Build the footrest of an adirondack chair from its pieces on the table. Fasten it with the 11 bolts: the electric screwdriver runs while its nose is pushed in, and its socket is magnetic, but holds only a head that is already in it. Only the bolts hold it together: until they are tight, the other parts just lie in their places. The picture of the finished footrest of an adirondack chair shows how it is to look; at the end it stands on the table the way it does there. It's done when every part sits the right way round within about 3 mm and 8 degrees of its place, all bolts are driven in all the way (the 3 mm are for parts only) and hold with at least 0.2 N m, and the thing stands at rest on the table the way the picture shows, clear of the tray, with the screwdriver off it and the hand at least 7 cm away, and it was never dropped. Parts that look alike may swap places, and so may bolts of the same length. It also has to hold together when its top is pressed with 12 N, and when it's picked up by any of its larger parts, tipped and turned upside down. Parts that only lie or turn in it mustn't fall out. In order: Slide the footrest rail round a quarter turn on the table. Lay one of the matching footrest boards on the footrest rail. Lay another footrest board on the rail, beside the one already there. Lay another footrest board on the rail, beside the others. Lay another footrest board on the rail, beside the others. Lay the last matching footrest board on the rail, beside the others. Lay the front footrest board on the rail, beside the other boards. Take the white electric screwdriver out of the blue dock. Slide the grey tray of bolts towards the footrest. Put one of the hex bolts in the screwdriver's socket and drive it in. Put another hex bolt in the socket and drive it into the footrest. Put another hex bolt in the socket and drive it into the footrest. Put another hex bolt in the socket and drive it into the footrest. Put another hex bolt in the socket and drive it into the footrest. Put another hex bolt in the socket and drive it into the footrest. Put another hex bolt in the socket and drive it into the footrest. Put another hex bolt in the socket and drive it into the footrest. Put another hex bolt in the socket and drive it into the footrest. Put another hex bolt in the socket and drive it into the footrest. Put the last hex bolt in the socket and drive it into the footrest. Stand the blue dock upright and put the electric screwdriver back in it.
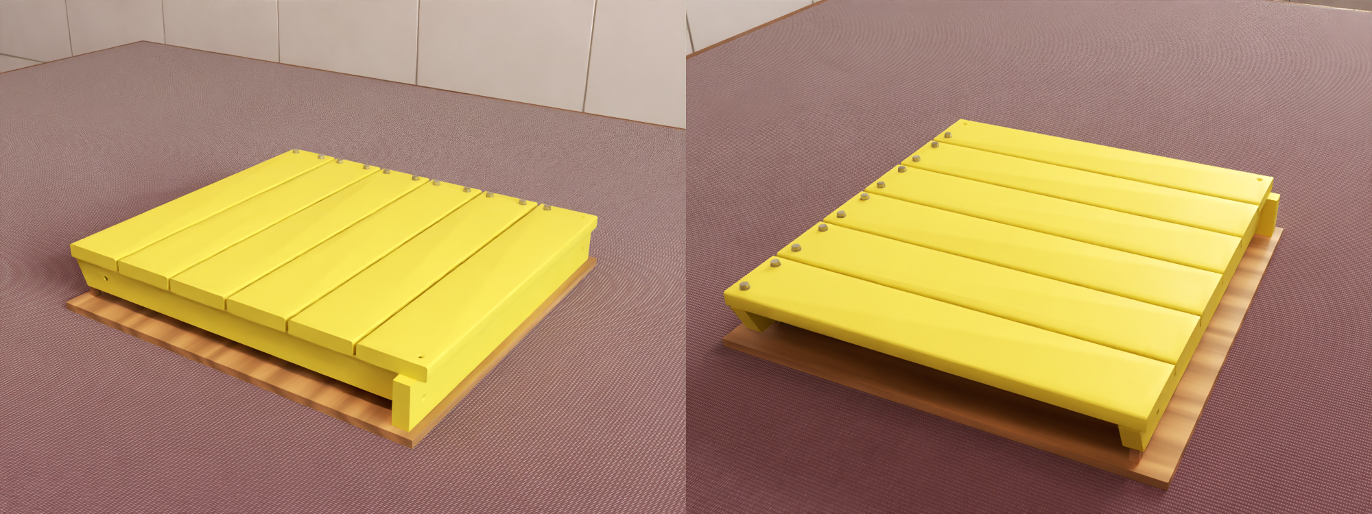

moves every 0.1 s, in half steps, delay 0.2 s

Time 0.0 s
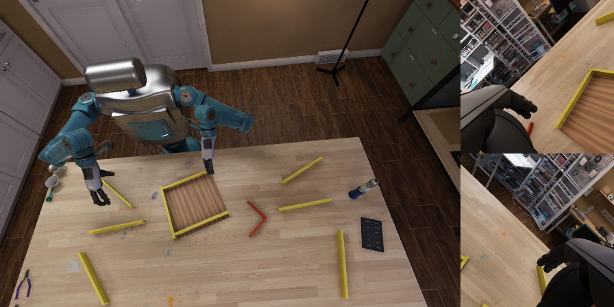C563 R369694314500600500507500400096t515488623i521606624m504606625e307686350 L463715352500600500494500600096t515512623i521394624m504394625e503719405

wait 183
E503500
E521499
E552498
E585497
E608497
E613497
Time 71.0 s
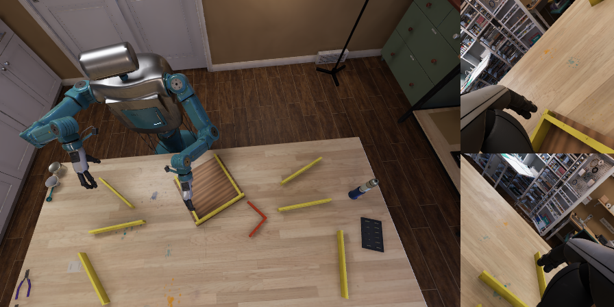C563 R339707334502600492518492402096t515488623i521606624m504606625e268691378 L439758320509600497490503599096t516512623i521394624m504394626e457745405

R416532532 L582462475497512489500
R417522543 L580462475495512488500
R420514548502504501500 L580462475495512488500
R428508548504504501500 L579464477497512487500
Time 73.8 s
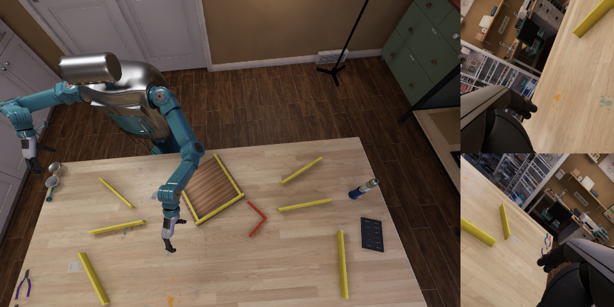C563 R261715359500600491490491401096t515488623i521606624m504606625e211698430 L415740269523595481540509591096t516512623i521394624m504394626e432726362

B521476424
B520477427
B519479432
B517481438
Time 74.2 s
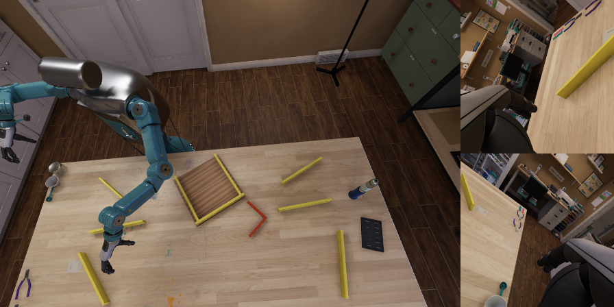C563 R227715375498600491468491406096t515488623i521606624m504606625e195698456 L357740252518595476560508580096t516512623i521394624m504394626e394726339

B515484446
B513487456
B510490467
B506493478
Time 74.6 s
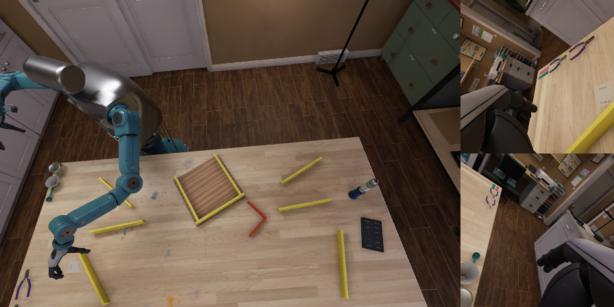C563 R206715392497600492453491412096t515488623i521606624m504606625e188698477 L313739249514595473572508569096t516512623i521394624m504394626e364726328

B503497490
hold
hold
hold
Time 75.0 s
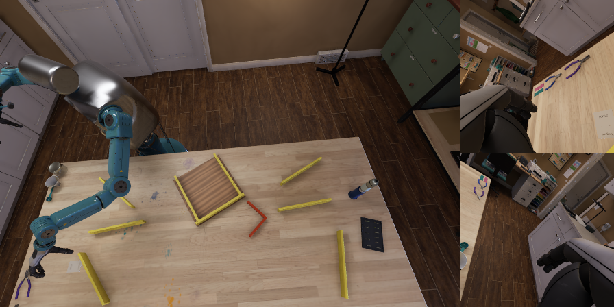C563 R201715397496600492449491414096t515488623i521606624m504606625e187698482 L302739249513595473575509566096t516512623i521394624m504394626e357726326

hold
hold
hold
hold
hold
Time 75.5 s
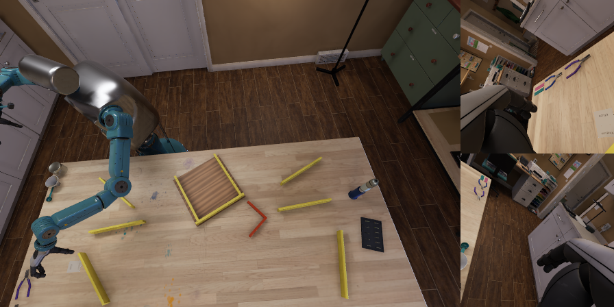C563 R202715396496600492449491414096t515488623i521606624m504606625e187698482 L302740249513595473575509566096t516512623i521394624m504394626e357726326

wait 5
R500502500 L500502500
R499514498e497530488 L499516498e497516499
R499532498e492564475 L499534498e496540495
R498548496502500499500e490582469 L497548499502500499500e494558492
R496546497e490580469 L499546498e497560490
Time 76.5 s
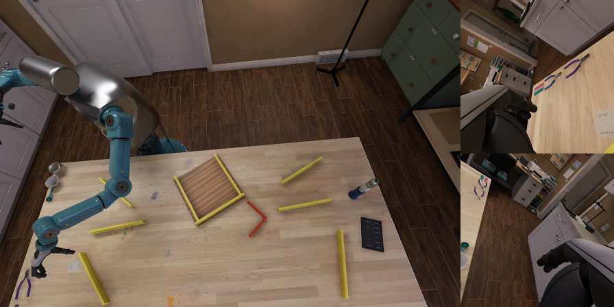C563 R202718396496600492449491414096t515488623i521606624m504606625e186705480 L302743249513595473575509565096t516512623i521394624m504394626e357730326

R501534502e492566475 L500534500e500550491
R504518503e495546480 L503516501498500501500
R504504503 L504500503
Re500508496
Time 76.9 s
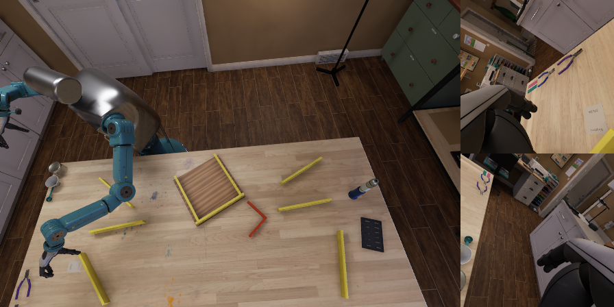C563 R201726396497600492449492414096t515488623i521606624m504606625e184719475 L302751249513595473575509566096t516512623i521394624m504394626e356740324

R500502500500500500500
hold
hold
R501500502
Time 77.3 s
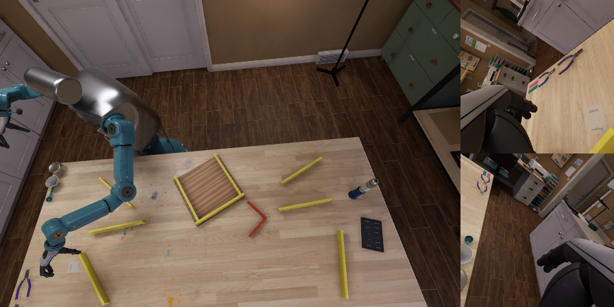C563 R202726396497600492449492414096t515488623i521606624m504606625e184719474 L303750249513595473575509565096t516512623i521394624m504394626e357740324

hold
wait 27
Lt499494502i500502501m500501500
L505504496t499488501i500507501m500507499
L511508490t500485501i500511501m500511500
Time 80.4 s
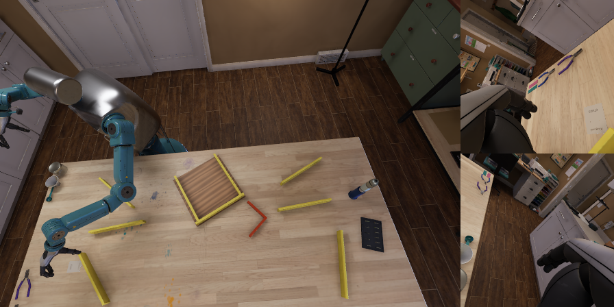C563 R202726397497600492449492414096t515488623i521606624m504606625e184719474 L303750249513595473575509565096t515511623i521395624m504394626e357740324

L522514481t500489500i500513500m500512500
L530518474t500490500i500511500m500512500
L536528469502502499500t500488500i500512500m500512500
L540536467t500487500i500512500m500512500
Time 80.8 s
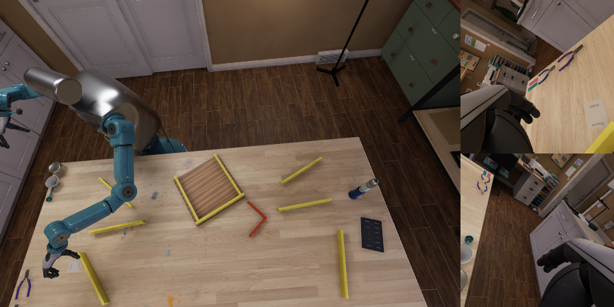C563 R202726397497600492449492414096t515488623i521606624m504606625e184719474 L306753246513595473575509565070t515495625i521410625m504409625e358740324

L534542470t500489500i500512500m500512500
L527546473t500491500i500512500m500512500
L516542479t500492500i500507500m500511500
L510536484t501495499i500504499m500502499
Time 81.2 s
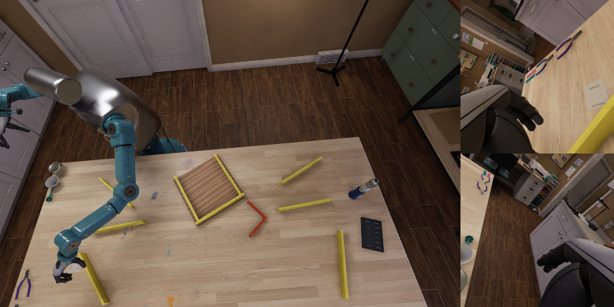C563 R202726397497600492449492414096t515488623i521606624m504606625e184719474 L314761240513596474576508565041t515481625i521426626m504424625e360740325

L505526491t501484496i500511497m500505498
L504518494t502474492i499518495m500509497
Lt502474491i499518495m500510498
Lt499511503i500493503m500499502
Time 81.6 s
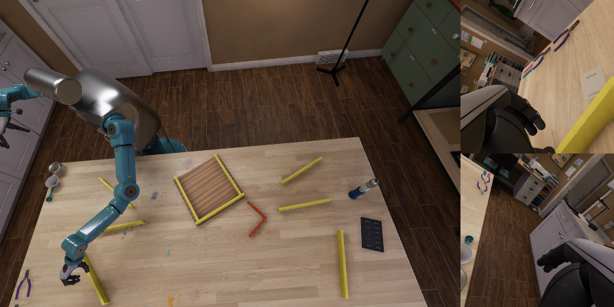C563 R202726397496600492449492414096t515488623i521606624m504606625e184719474 L315768237513596473576508565004t516458619i520443622m504435623e360741325

hold
L500500500t499518505
hold
hold
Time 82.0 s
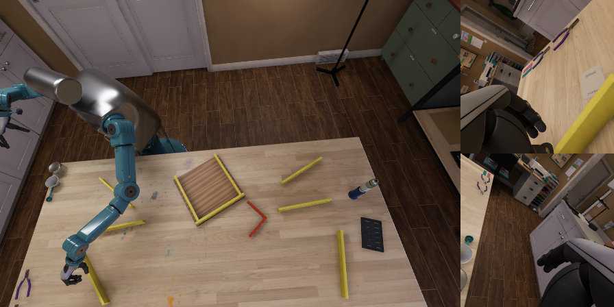C563 R202726397496600492449492414096t515488623i521606624m504606625e184719474 L315768237513595473576508565024t515472624i521433625m504432625e360741325

hold
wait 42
L500502500
L501506497
L503514496499502498500
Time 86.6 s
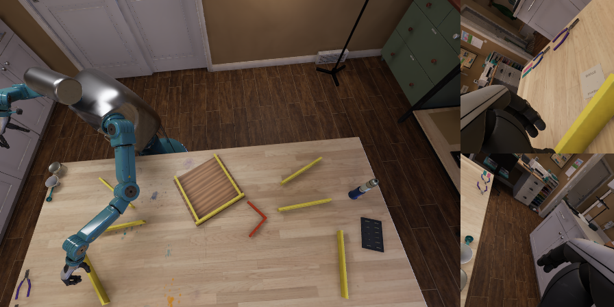C563 R202726397497600492449492414096t515488623i521606624m504606625e184719474 L315768237513595473576508565028t515475624i521432626m504432625e360741325

L505524493
L508534489
L508538489
L506538490
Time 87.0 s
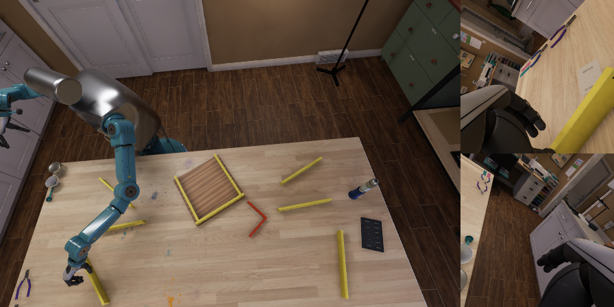C563 R202726397496600492449492414096t515488623i521606624m504606625e184719474 L316772235513595473576507564028t515475624i521432626m504432625e360742325

L505532493
L504524494
L502516495
L501510497
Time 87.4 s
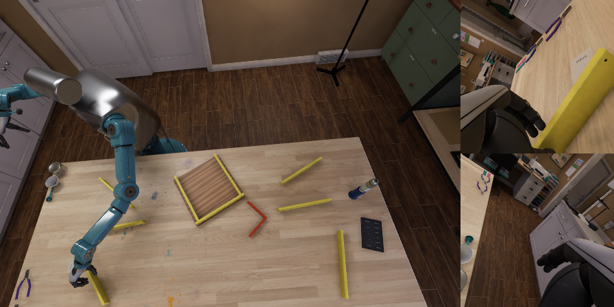C563 R202726397496600492449492414096t515488623i521606624m504606625e184719474 L318779234513595473576508564028t515475624i521432626m504432625e358743326

hold
hold
Lt500497500i500504500m500504500
Lt500495500i500506500m500505500
Lt500495500i500506500m500505500
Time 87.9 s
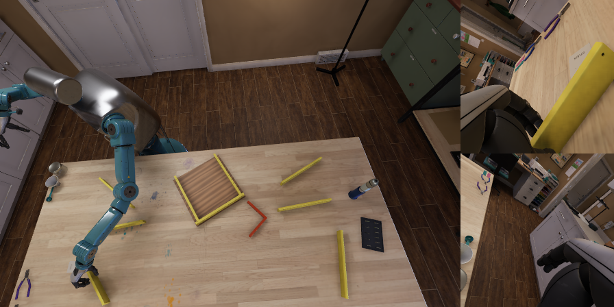C563 R202726397496600492449492414096t515488623i521606624m504606625e184719474 L318780233513595473576508564026t515474624i521433626m504433625e358743326

Lt500496500i500506500m500505500
Lt500496500i500506500m500505500
Lt500496500i500506500m500505500
Lt500496500i500506500m500506500
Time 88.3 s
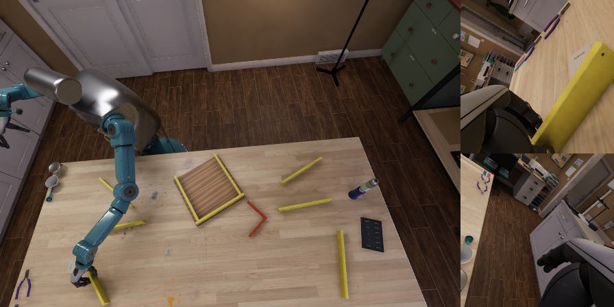C563 R202726397496600492449492414096t515488623i521606624m504606625e184719474 L318780233513595473576508564015t515469624i521440626m504439626e358743326

Lt500496500i500505500m500506500
Lt500501500i500501499m500506500
L502502499t500494498i500506498m500501499
Lt501486495i500509496m500502497
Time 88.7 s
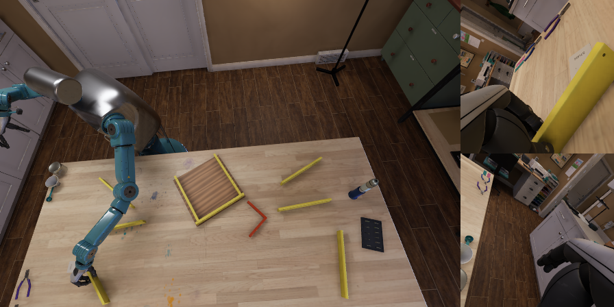C563 R202726397497600492449492414096t515488623i521606624m504606625e184719474 L318780233513595473576508564008t515467625i521445627m504445626e358743326

Lt502479493i499513495m500504497
Lm500505497
L500500500
hold
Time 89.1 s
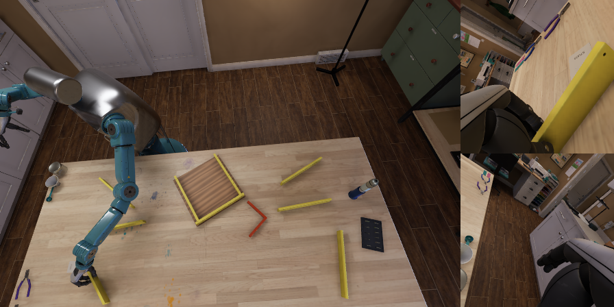C563 R202726397497600492449492414096t515488623i521606624m504606625e184719474 L318780233513595473576508564005t516466624i521445626m504445625e358743326

hold
hold
hold
hold
Li499514495
hold
Li499514494
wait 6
Lt501482494
hold
hold
hold
hold
Lm501505498
hold
L500496500
L500490500
L498480501
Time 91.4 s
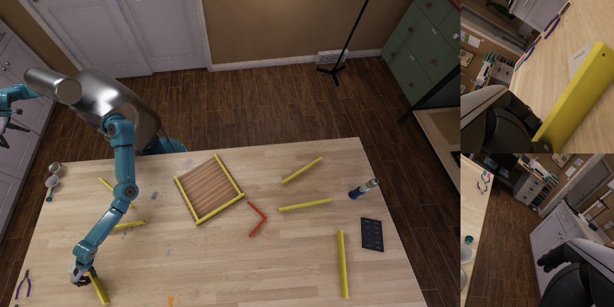C563 R202726396497600492449492414096t515488623i521606624m504606625e184719474 L318780233514595473576507564005t515466624i520446626m504445625e358743326

L498468501i500513495
L498456501
L500446500499502498500
L501442502498506496500
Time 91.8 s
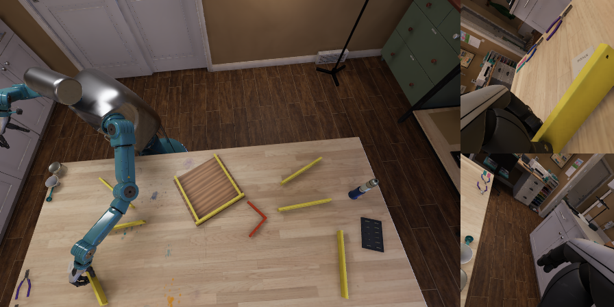C563 R202726396497600492449492414096t515488623i521606624m504606625e184719474 L318776233514595473576508564005t514466624i520446626m504445625e359741325

L500444504497510495500t502481493
L499452507496514491500
L498460510491518486500
L499468512490524485500
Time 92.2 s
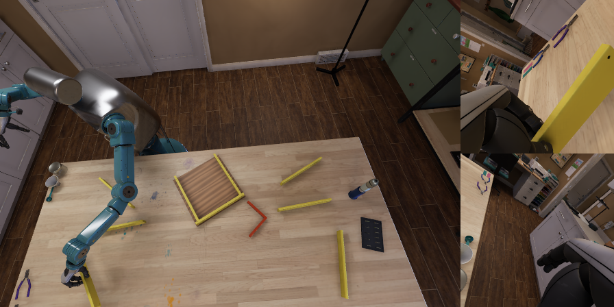C563 R202726396496600492449492414096t515488623i521606624m504606625e184719474 L318764234515594470580506560005t515466624i520446626m504444625e359737323

L500474513489526483500
L497476512489528483500
L497480512489528481500t503482493
L497478512489528481500
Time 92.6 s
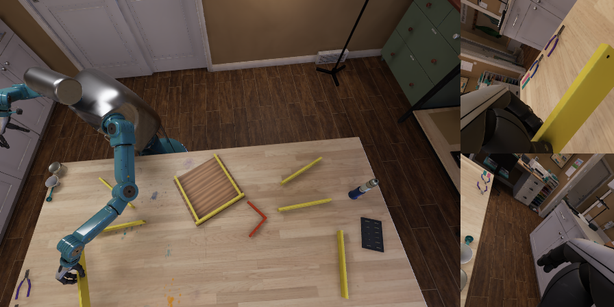C563 R202726396497600492449492414096t515488623i521606624m504606625e184719474 L317757236520589459590499543005t515465624i520445626m504444625e362736323

L498478514489528481500
L498478514489528481500
L500478513489528481500
L500478513489528481500t502482494
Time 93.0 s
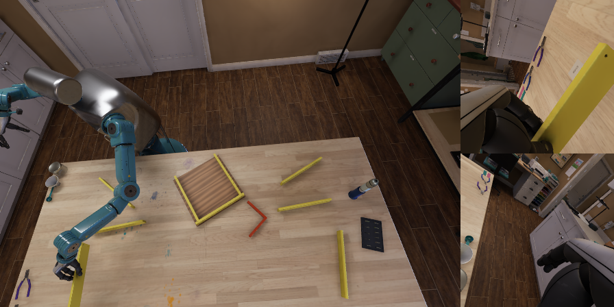C563 R202726396497600492449492414096t515488623i521606624m504606625e184719474 L317752238523582447596489524005t515465624i521445626m505444625e365735323

L498478514489528481500
L498478514490528480500
L497478512491528482500
L500478513489528483500
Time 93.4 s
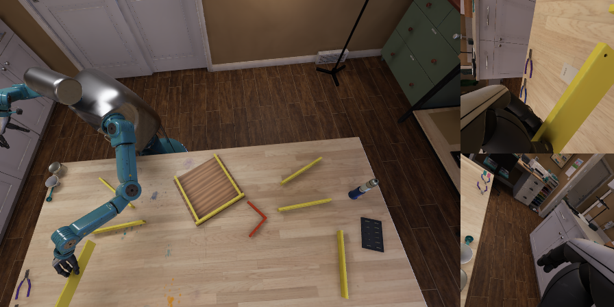C563 R202726396497600492449492414096t515488623i521606624m504606625e184719474 L317748241521574436597476505005t515465624i520445626m505444625e367733323

L503480514489528481500
L502480513489528481500
L499480512489528481500
L501480511489528481500
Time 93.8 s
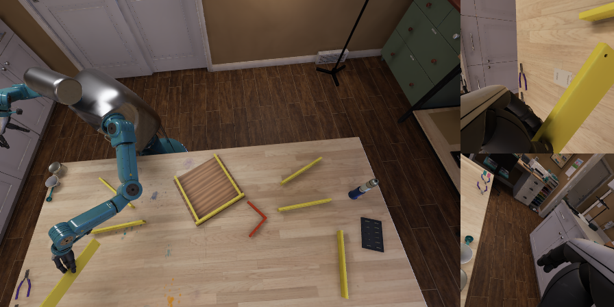C563 R202726396497600492449492414096t515488623i521606624m504606625e184719474 L317743243517566426592463488005t515465624i520445626m505444625e369731323

L502478513489530481500
L502478513489528481500
L501480511489526483500
L501482511490524485500
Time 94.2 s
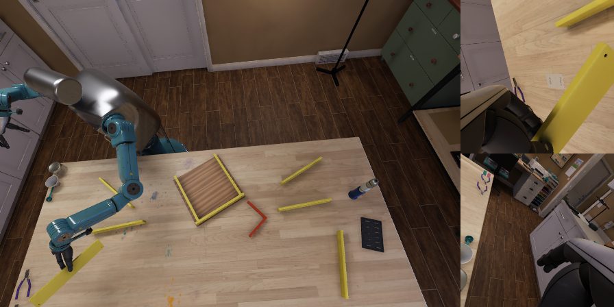C563 R202726396497600492449492414096t515488623i521606624m504606625e184719474 L317739245510558419584451475005t515465624i520445626m505444625e372729322

L500484509491522486500
L499488507495516489500
L500492504497510493500
L501496502497506495500
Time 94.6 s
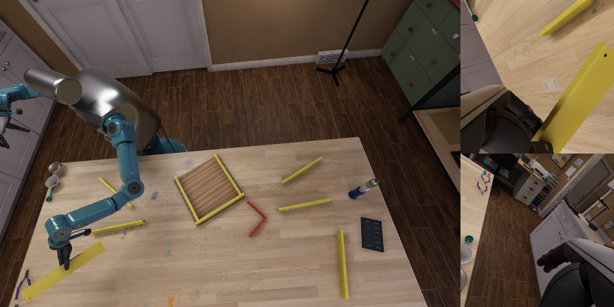C563 R202726397497600492449492414096t515488623i521606624m504606625e184719474 L316735247502552414573441465005t515465624i521445626m505444625e373727322

L501498502
hold
hold
hold
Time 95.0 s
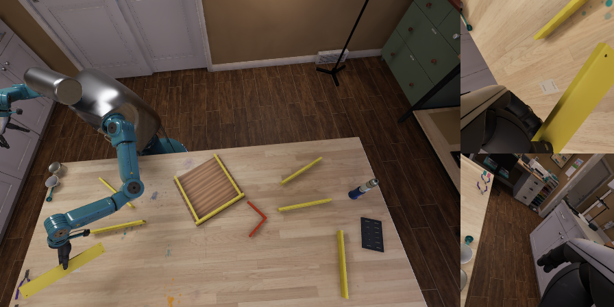C563 R202726396497600492449492414096t515488623i521606624m504606625e184719474 L316735247500550414569438464005t515465624i521445626m505444625e373727322

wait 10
Lt503482493
hold
hold
hold
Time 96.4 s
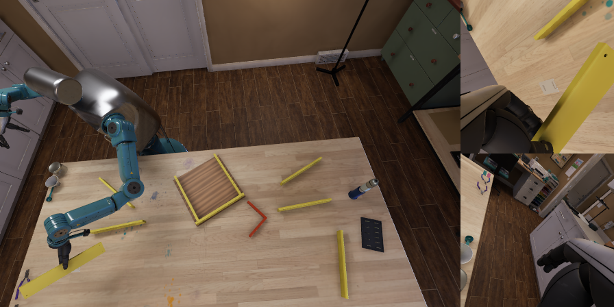C563 R202726396497600492449492414096t515488623i521606624m504606625e184719474 L316735247500550414569438464005t515465624i521445626m505444625e373727322

Lt502482494
hold
hold
hold
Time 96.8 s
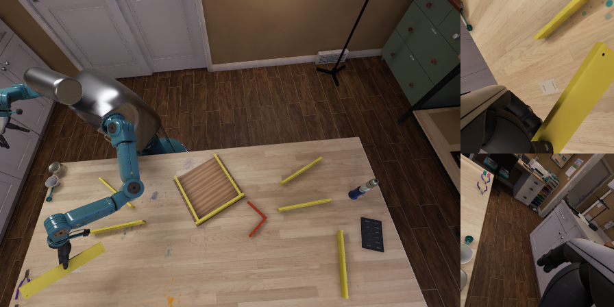C563 R202726396497600492449492414096t515488623i521606624m504606625e184719474 L316735247500550414569438464005t515465624i521445626m505444625e373727322

hold
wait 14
B500500505
B499501515
B497501527
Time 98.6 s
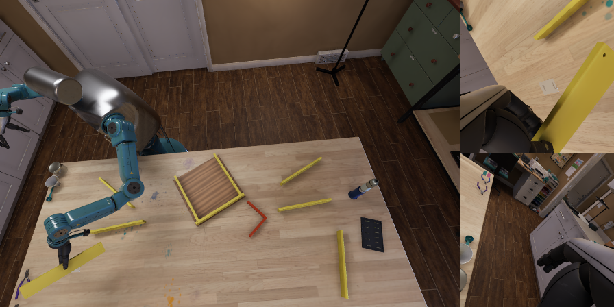C563 R202726396497600492449492414096t515488623i521606624m504606625e184719474 L316735247500550414569438464005t515465624i521445626m505444625e374727323

R502498499 B496501537
B496502547
B495502556
B494502564
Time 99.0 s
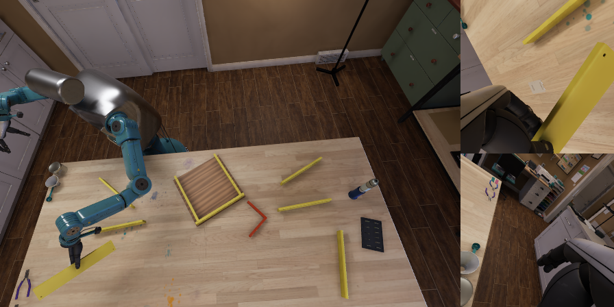C563 R208726386497600492457492410096t515488623i521606624m504606625e184719459 L336735248508550414572438470005t515465624i521445626m505444625e389727330

B494503570
B494503574
B493503576
B493503577
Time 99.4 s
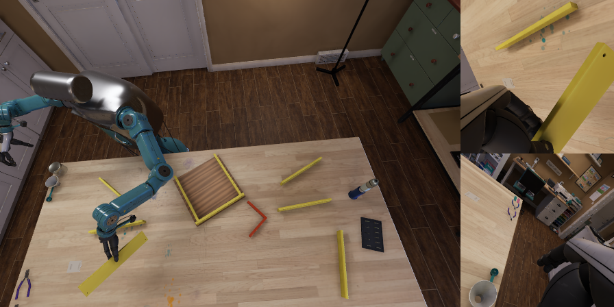C563 R226726366499600492476492403096t515488623i521606624m504606625e188719431 L379734257525550417577438485005t515465624i521445626m505444625e415727348

B493502577
B493502574
B494502570
B494503564
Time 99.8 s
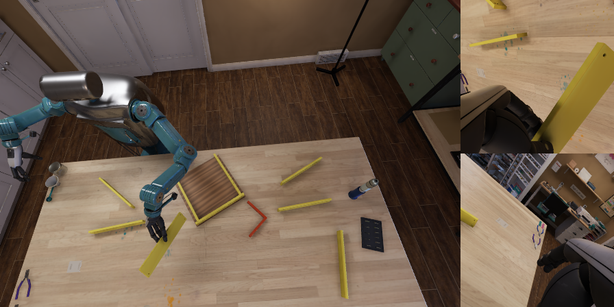C563 R251726347501600492499492400096t515488623i521606624m504606625e199719402 L426735277544550425578438504005t515465624i521445626m505444625e439727374

B495502557
B496502548
B497501538
B497501527
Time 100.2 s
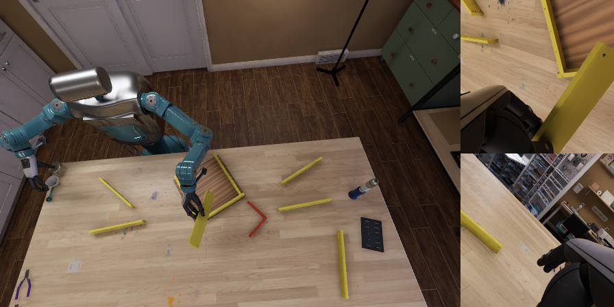C563 R274726337502600492518492402096t515488623i521606624m504606625e211719383 L459735301557550435576438518005t515465624i521445626m505444625e453727397

B498501516
hold
hold
hold
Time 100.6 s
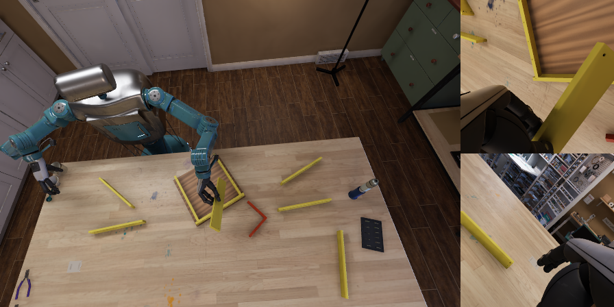C563 R284726335503600492525492404096t515488623i521606624m504606625e216719377 L470735312561550439575438524005t515465624i521445626m505444625e457727405

hold
hold
hold
hold
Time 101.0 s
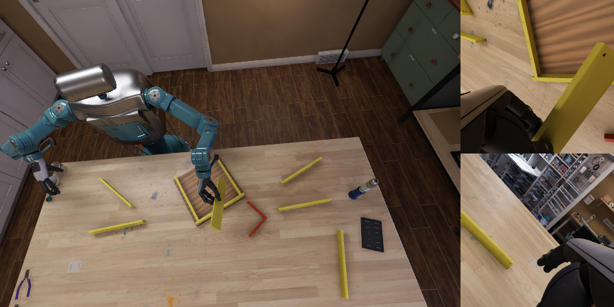C563 R283726335503600492525492404096t515488623i521606624m504606625e216719377 L470735311561550439575438524005t515465624i521445626m505444625e457727404

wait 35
Lt501482493
hold
hold
Lt502483494
hold
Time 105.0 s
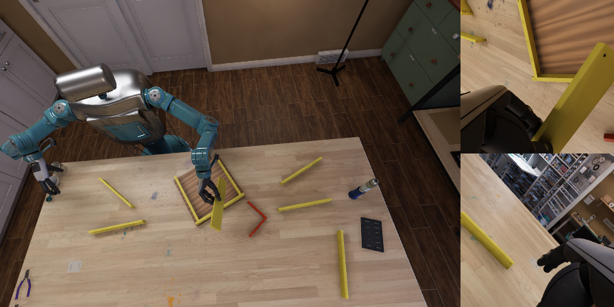C563 R283726335503600492525492404096t515488623i521606624m504606625e216719377 L470735311561550439575438524005t515465624i521445626m505444625e457727404

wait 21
L499502502501502498500
L499506502501504496500
L499514504502508494500
L498520506501512490500
L497528508503518486500
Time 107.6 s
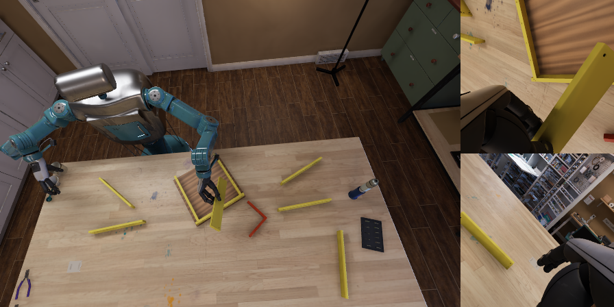C563 R283726335503600492525492404096t515488623i521606624m504606625e216719377 L470736312561550438574436522005t515465624i521445626m505444625e457728405

L495534507504522482500
L495538507505526480500
L497538509505526480500
L498538512505526480500
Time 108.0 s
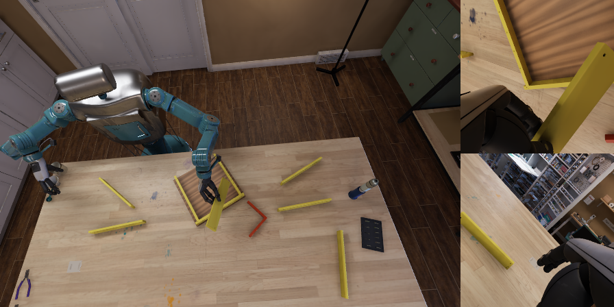C563 R283726335503600492525492404096t515488623i521606624m504606625e216719377 L469742313557545431569428510005t515465624i521445626m505444625e459730410

L498538512505526480500
L497540509507528479500
L497540509507528479500
L497540509505526480500
